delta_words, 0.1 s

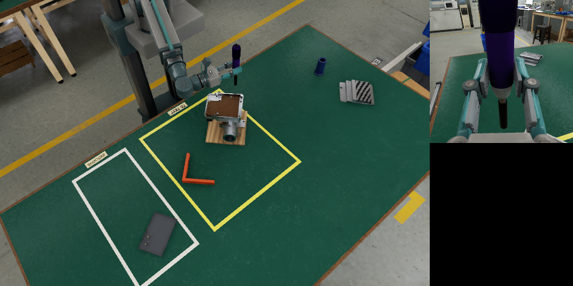R 43 922 968, 91 -7 40, 40 0 -92, 29. Base. Camera 1185, -4 84 55, 100 5 0

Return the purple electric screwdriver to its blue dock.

R right 62 down 4 away 31 tipaway 0 close 29
